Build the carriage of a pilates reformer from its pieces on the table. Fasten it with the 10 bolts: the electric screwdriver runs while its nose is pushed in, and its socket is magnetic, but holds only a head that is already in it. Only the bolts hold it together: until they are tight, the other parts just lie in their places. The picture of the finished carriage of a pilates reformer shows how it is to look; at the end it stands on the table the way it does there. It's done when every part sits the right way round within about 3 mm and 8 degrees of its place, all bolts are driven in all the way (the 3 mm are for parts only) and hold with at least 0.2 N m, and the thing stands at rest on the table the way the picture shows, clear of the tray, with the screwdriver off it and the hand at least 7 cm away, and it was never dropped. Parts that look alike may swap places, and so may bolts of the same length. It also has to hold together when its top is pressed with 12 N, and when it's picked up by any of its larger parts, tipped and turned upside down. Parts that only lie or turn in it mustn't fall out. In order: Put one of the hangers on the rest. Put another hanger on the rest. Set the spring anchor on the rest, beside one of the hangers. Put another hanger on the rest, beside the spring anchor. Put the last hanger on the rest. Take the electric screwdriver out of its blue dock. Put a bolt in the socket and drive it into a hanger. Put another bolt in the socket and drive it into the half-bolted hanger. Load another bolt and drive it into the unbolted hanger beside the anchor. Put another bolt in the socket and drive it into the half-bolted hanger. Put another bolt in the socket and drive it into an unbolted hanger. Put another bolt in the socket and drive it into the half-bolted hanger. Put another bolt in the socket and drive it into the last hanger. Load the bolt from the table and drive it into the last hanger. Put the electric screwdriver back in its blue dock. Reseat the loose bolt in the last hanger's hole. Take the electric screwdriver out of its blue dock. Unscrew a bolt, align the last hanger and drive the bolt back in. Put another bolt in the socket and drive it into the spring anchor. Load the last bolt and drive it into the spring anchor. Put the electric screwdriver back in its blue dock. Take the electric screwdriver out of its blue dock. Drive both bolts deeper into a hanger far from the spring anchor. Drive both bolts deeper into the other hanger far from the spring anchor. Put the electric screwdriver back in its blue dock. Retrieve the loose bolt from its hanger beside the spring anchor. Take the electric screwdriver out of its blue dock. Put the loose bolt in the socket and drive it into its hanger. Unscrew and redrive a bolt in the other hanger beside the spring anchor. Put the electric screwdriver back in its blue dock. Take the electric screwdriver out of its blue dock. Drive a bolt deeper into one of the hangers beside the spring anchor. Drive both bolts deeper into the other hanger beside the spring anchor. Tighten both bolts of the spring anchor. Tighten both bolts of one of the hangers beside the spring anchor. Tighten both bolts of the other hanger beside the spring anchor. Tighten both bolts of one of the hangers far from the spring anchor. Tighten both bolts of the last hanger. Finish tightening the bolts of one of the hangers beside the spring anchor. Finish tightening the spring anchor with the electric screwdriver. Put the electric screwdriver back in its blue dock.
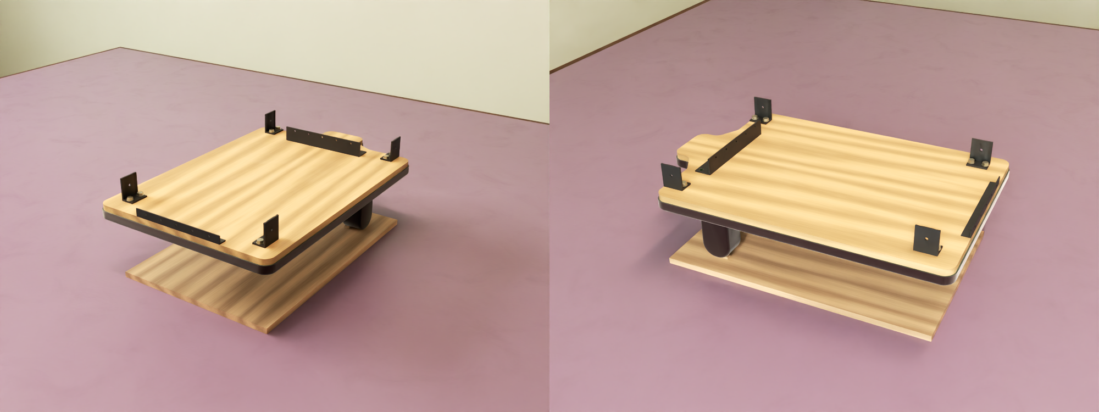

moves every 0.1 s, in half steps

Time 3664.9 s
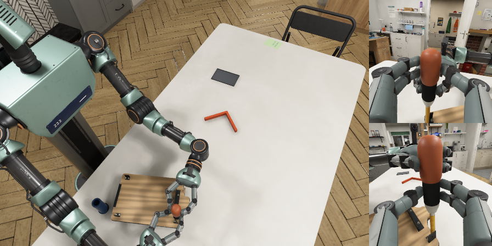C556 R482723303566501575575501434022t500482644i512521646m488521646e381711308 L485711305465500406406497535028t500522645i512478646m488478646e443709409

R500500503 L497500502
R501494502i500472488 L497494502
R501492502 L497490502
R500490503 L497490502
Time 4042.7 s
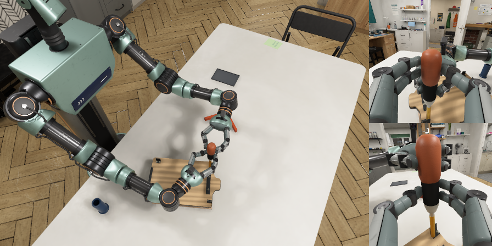C556 R515722360567498575575501433023t500480645i512520646m488520647e406715353 L518709362464505407407500536027t500523645i512479646m488479646e468712454

hold
hold
hold
hold
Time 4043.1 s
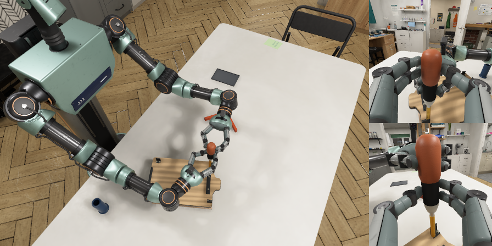C556 R515722360567498575575501433023t500480645i512520646m488520647e406715353 L517709362464505407407500536027t500523645i512479646m488479646e468712454

hold
hold
Rt500530485i500474488m500473489
R498498501500496500500t500515494i500487495m500487495 L498496501500496500500
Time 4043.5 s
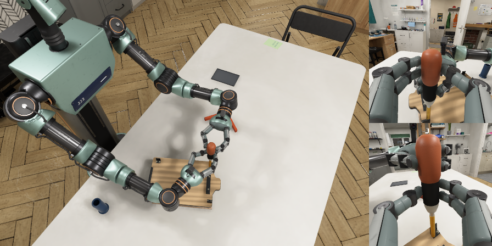C556 R515722360567498575575501433023t500480645i512520646m488520647e406715353 L517709362464505407407500536027t500523645i512479646m488479646e468712454

R498496501500488500500t500499500i500500501m500500501 L498496501500490500500
R498494501500488500500t500498500i500501500m500502500 L497494502500490500500
Rt500498500i500502500m500502500
R497492502t500497499i500503499m500503499 L496492501
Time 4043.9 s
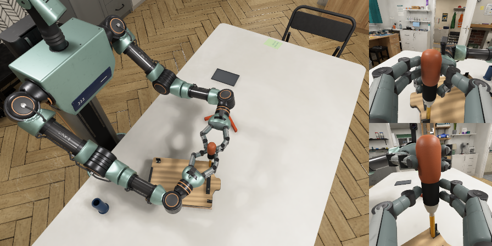C556 R516721360562498578578501438028t500477645i512522647m488522647e409711350 L518709362469505405405500531027t500523645i512479646m488479646e466715456

Rt500492500i500508500m500509500
R496494501i500508500m500508500 L497492500
Ri500506500 L497490500m500527489
R496496501i500502500m500502500
